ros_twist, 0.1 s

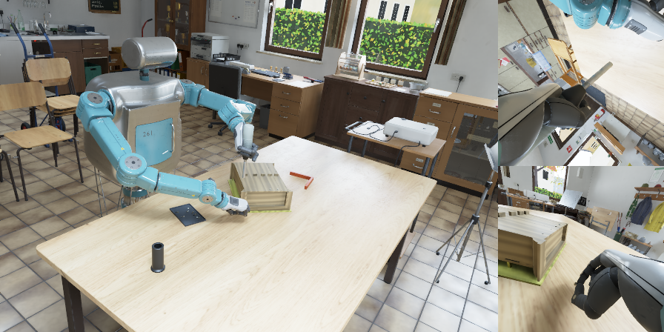R 563 76 41, -18 46 -87, 82 56 13, 0, tips 18 39 106, 20 51 108, 7 44 66. L 662 36 350, 92 27 -29, -18 93 31, 0, tips 37 -66 101, 19 -34 73, 5 -34 72. Base. Camera 1308 -998 841, -51 76 -40, 80 59 10

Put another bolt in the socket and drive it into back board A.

right_twist: {linear: {x: 0.031, y: 0.009, z: 0.075}, angular: {x: 0.56, y: 0.25, z: -0.30}}
right_gripper: {position: 0.000}
right_thumb: {thumb_x: 0.000, thumb_y: 0.000, thumb_z: 0.000}
right_index: {index_x: 0.000, index_y: 0.000, index_z: 0.000}
right_middle: {middle_x: 0.000, middle_y: 0.000, middle_z: 0.000}
left_twist: {linear: {x: 0.002, y: -0.003, z: -0.003}, angular: {x: 0.02, y: 0.00, z: -0.14}}
left_gripper: {position: 0.000}
left_thumb: {thumb_x: 0.000, thumb_y: 0.000, thumb_z: 0.000}
left_index: {index_x: 0.000, index_y: 0.000, index_z: 0.000}
left_middle: {middle_x: 0.000, middle_y: 0.000, middle_z: 0.000}
cmd_vel: {linear: {x: 0.000, y: 0.000}, angular: {z: 0.00}}
